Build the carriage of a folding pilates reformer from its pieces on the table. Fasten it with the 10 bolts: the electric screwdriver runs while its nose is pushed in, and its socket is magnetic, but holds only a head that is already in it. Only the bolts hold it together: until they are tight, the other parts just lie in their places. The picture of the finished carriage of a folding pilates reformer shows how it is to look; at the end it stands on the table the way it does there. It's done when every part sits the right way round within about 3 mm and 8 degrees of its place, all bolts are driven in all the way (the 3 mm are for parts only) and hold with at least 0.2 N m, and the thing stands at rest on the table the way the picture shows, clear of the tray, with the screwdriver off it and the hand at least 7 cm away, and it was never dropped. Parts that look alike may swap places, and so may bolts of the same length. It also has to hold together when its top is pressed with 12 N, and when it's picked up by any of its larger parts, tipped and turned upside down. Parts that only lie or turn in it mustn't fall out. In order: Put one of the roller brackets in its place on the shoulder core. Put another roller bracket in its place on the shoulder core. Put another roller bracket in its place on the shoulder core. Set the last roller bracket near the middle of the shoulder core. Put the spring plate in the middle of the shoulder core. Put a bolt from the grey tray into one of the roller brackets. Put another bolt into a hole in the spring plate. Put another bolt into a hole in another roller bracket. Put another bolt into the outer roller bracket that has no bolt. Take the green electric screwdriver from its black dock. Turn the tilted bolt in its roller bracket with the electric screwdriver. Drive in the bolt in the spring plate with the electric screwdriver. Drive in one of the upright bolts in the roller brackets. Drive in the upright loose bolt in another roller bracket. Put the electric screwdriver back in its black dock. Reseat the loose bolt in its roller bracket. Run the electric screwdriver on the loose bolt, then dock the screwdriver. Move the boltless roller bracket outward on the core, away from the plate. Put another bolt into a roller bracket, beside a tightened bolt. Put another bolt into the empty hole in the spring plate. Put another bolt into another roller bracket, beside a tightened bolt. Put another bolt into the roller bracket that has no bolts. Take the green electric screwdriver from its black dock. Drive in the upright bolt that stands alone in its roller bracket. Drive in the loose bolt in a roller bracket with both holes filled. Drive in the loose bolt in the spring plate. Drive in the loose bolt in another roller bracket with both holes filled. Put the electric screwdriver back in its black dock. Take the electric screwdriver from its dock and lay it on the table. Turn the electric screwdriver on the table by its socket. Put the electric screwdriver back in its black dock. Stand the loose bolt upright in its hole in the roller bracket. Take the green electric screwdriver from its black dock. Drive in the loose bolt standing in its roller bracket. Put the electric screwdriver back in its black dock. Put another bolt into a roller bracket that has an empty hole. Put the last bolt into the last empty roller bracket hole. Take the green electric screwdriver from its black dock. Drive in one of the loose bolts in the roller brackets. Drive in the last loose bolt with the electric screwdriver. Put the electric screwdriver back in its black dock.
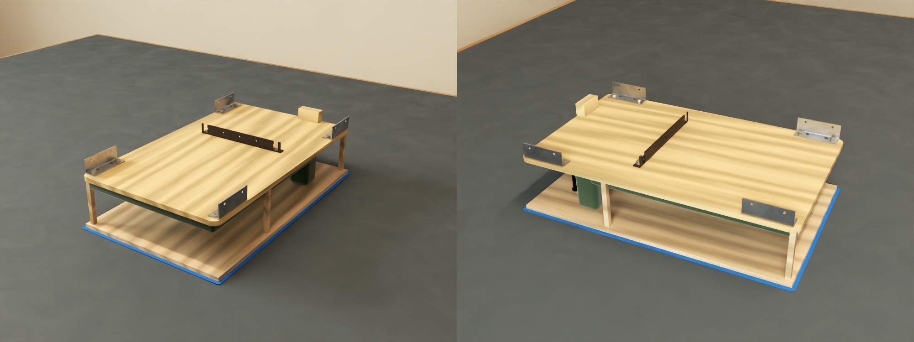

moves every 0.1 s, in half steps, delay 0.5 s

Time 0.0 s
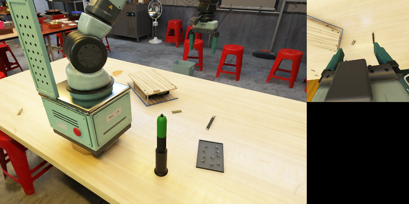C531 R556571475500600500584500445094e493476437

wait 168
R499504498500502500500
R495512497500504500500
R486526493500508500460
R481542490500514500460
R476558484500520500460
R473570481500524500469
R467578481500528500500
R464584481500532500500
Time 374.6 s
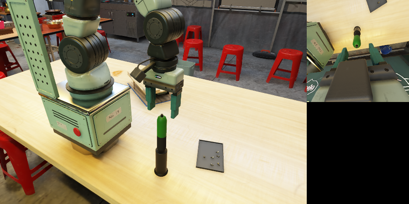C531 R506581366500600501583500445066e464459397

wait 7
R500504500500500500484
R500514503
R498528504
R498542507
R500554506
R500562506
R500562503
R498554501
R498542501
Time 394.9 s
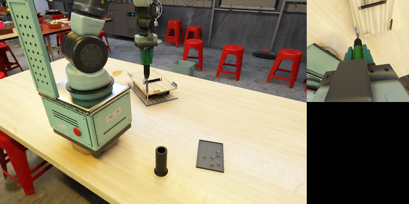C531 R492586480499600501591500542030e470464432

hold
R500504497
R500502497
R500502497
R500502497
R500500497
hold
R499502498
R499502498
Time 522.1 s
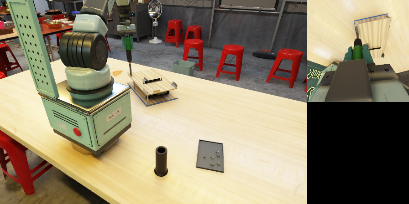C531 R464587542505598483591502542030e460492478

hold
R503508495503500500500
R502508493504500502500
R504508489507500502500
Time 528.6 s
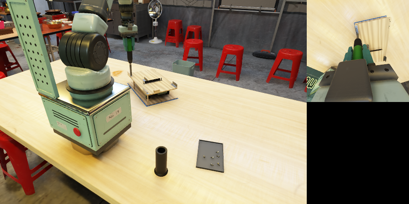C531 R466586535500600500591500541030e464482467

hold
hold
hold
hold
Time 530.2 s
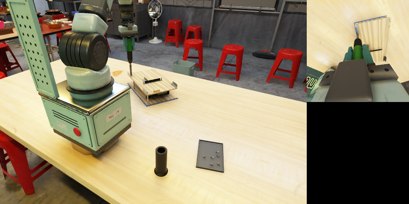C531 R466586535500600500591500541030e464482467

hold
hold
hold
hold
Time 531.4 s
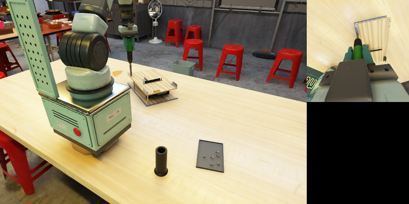C531 R466586535500600500591500541030e464482467

hold
hold
hold
hold
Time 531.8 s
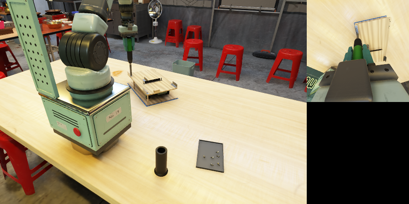C531 R466586535500600500591500541030e464482467

hold
hold
hold
hold
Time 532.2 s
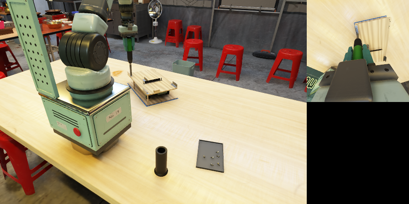C531 R466586535500600500591500541030e464482467

hold
hold
hold
hold
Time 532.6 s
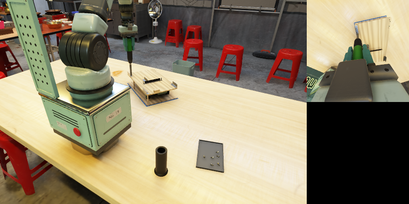C531 R466586535500600500591500541030e464482467

hold
hold
hold
hold
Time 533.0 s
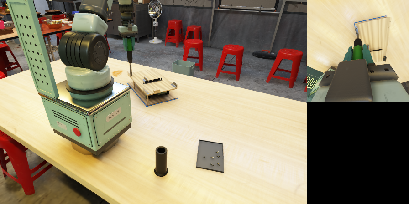C531 R466586535500600500591500541030e464482467

hold
hold
hold
hold
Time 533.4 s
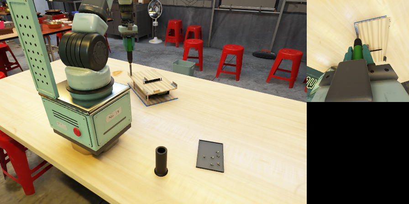C531 R466586535500600500591500541030e464482467

hold
hold
hold
hold
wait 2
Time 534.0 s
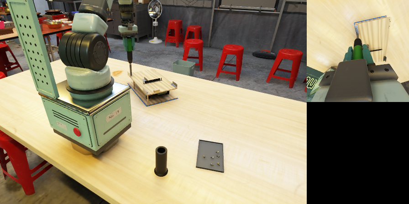C531 R466586535500600500591500541030e464482467

hold
hold
hold
hold
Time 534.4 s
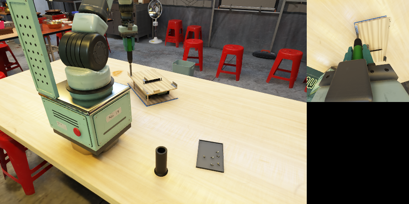C531 R466586535500600500591500541030e464482467

hold
hold
hold
hold
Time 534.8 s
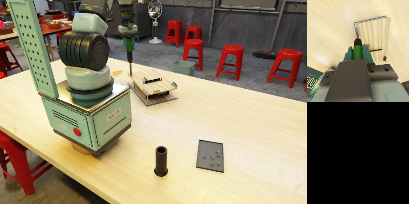C531 R466586535500600500591500541030e464482467

hold
hold
hold
hold
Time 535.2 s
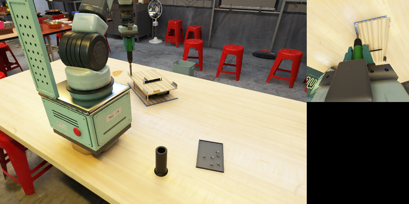C531 R466586535500600500591500541030e464482467

hold
hold
hold
hold
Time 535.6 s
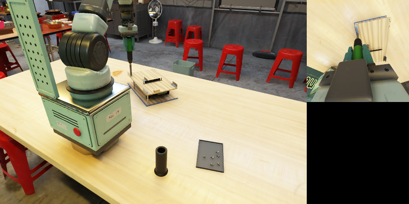C531 R466586535500600500591500541030e464482467

hold
hold
hold
hold
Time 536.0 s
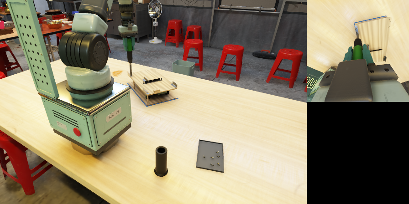C531 R466586535500600500591500541030e464482467

hold
hold
hold
hold
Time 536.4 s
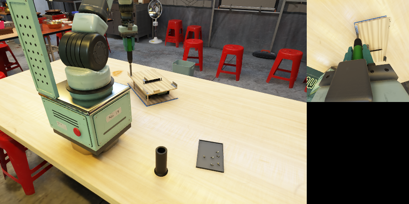C531 R466586535500600500591500541030e464482467

hold
hold
hold
hold
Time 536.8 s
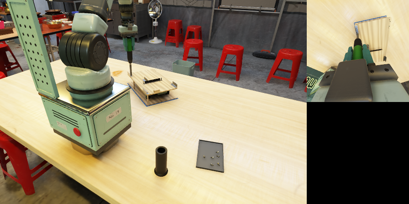C531 R466586535500600500591500541030e464482467

hold
hold
hold
hold
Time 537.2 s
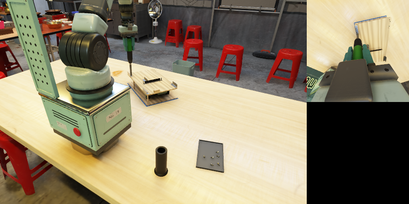C531 R466586535500600500591500541030e464482467

hold
hold
hold
R500504500
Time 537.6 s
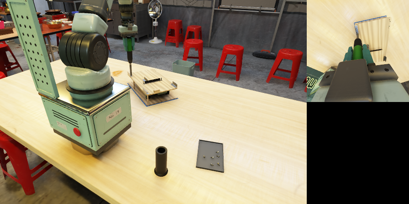C531 R466586535500600500591500541030e464482467

R500502500
R500502500
R500502500
R500500497
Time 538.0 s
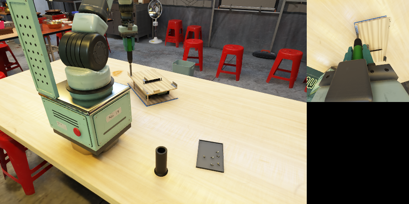C531 R466586535500600500591500541030e464482467

hold
R500502500
R500500500
hold
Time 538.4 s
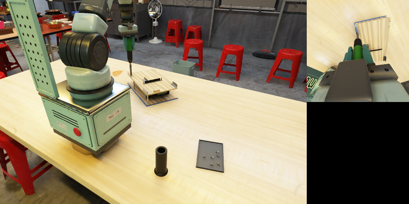C531 R466586535500600500591500541030e464481467

hold
hold
hold
hold
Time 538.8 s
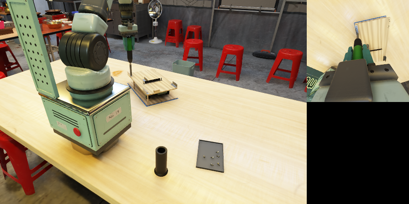C531 R466585535500600500591500541030e464481467

hold
hold
hold
hold
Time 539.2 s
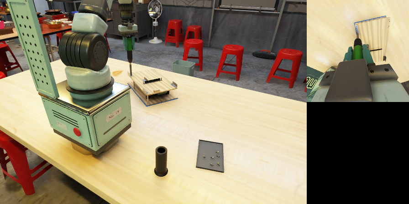C531 R466585535500600501591500541030e464481467

hold
hold
hold
hold
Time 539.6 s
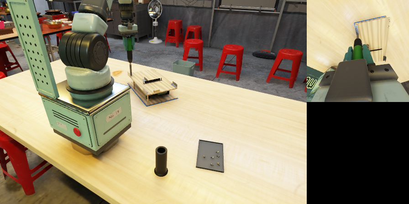C531 R466585535500600501591500541030e464481467

hold
hold
hold
hold
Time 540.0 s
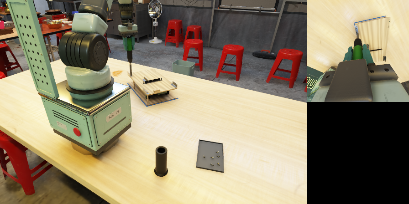C531 R466585535500600501591500541030e464481467

hold
hold
hold
hold
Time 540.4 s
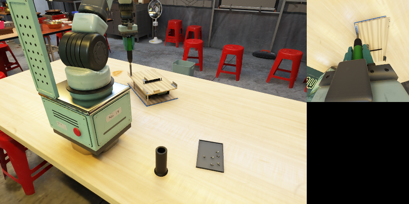C531 R466585535500600501591500541030e464481467

R500504500
R500508500
R500510500
R500510500
hold
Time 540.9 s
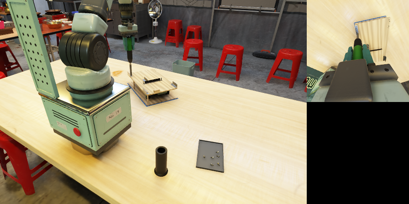C531 R466585535500600501591500541030e464481467

hold
hold
hold
hold
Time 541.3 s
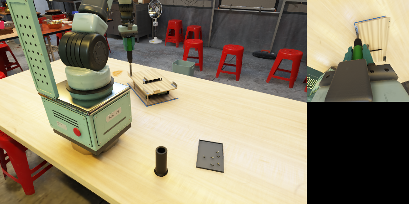C531 R466586535500600500591500541030e464481467

R502508499
hold
hold
hold
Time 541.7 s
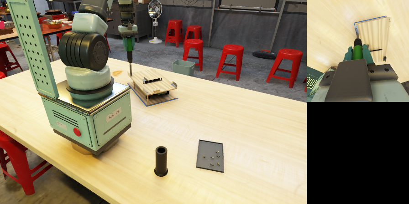C531 R466586535500600500591500541030e464482467

hold
hold
R500508500
hold
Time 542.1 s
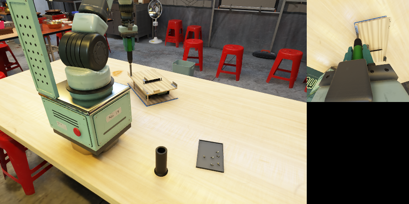C531 R466586535500600500591500541030e464482467

hold
hold
hold
hold
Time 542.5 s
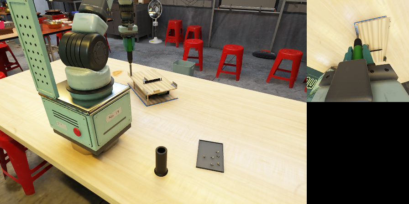C531 R466587535500600500591500541030e464482467

hold
R499508498
hold
hold
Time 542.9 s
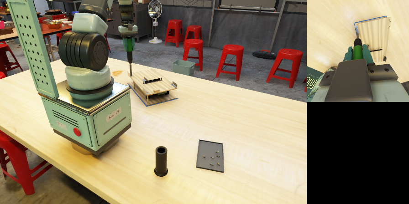C531 R466587535500600500591500541030e464482467

R502506499
hold
hold
R500508500
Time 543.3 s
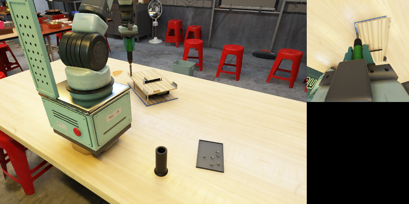C531 R466587535500600500591500541030e464482467

hold
hold
hold
hold
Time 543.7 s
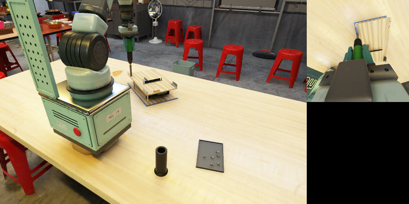C531 R466587535500600500591500541030e464482467

R502508499500500500500
hold
hold
hold
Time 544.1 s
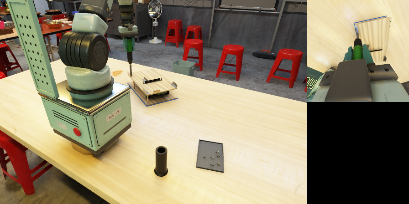C531 R466587535500600500591500541030e464482468

hold
hold
hold
hold
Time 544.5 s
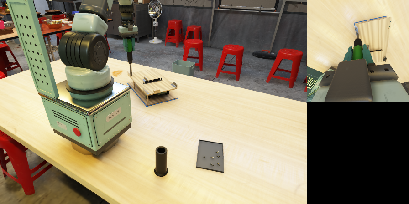C531 R466587535500600500591500542030e464482468

hold
hold
hold
hold
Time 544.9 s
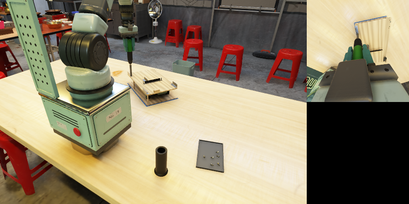C531 R466587535500600500591500542030e464482468

hold
hold
hold
hold
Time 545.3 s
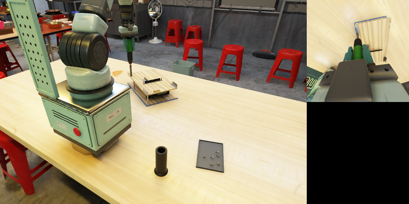C531 R466587535500600500591500542030e464482468

hold
hold
hold
hold
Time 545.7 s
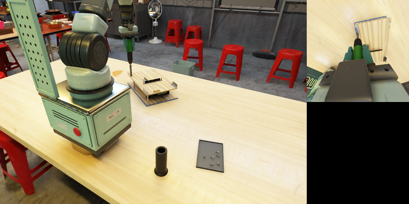C531 R466587535500600500591500542030e464482468

hold
hold
hold
hold
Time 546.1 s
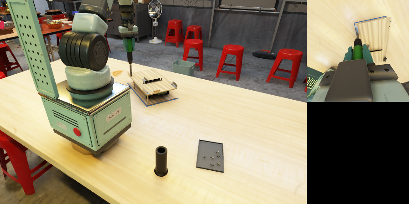C531 R466587535500600500591500542030e464482468

hold
hold
hold
hold
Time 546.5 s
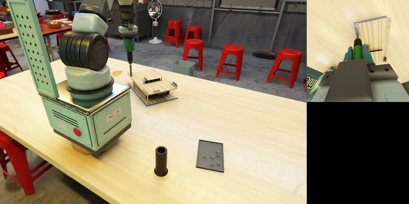C531 R466587535500600500591500542030e464482468

hold
hold
hold
hold
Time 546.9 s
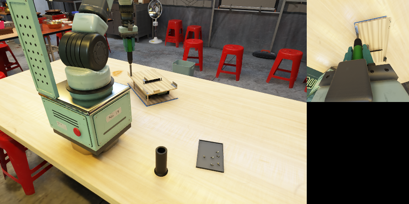C531 R466587535500600500591500542030e464482468

hold
hold
hold
hold
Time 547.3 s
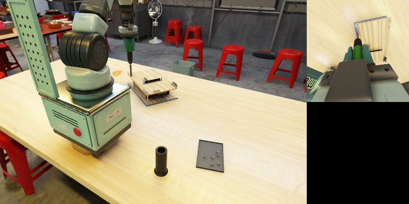C531 R466587535500600500591500542030e464482468

hold
hold
hold
hold
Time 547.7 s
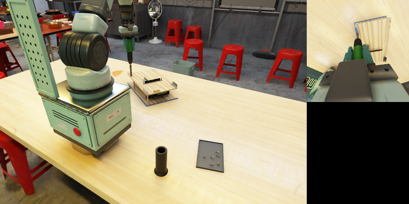C531 R466587535500600500591500542030e464482468

hold
hold
hold
hold
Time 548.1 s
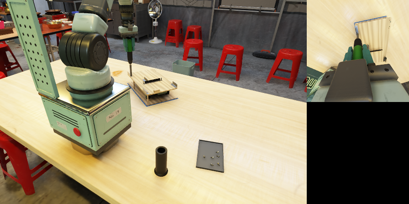C531 R466587535500600500591500542030e464482468

hold
hold
hold
hold
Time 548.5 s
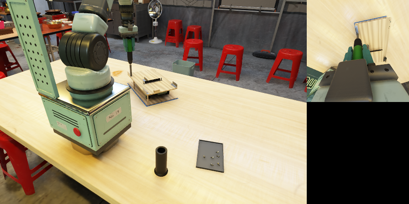C531 R466587535500600500591500542030e464482468

hold
hold
hold
hold
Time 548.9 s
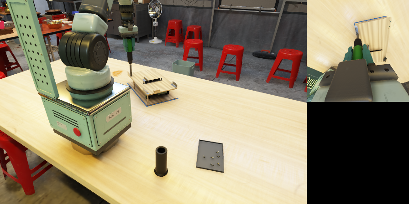C531 R466587535500600500591500542030e464482468

hold
hold
hold
hold
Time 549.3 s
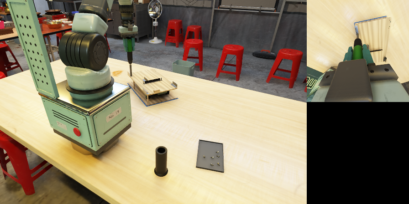C531 R466587535500600500591500542030e464482468

hold
hold
hold
hold
